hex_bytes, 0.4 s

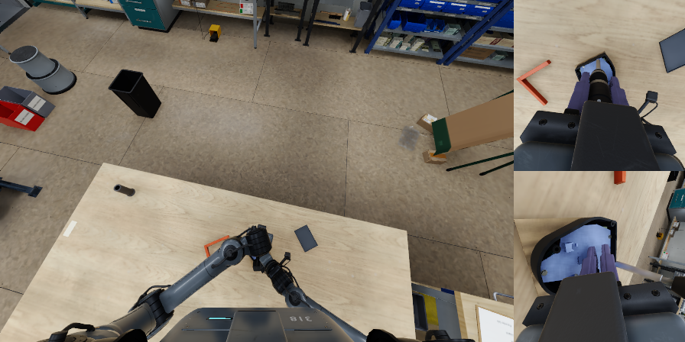R 1 918 -48, -47 70 54, -37 -71 59, 9. L 11 771 9, 3 99 10, 96 0 -27, 31. Base. Head 0 69. Camera 970, 0 93 36, 100 0 0

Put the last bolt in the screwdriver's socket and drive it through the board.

800800800800800800E517F980282A800800800FFF800800800800800
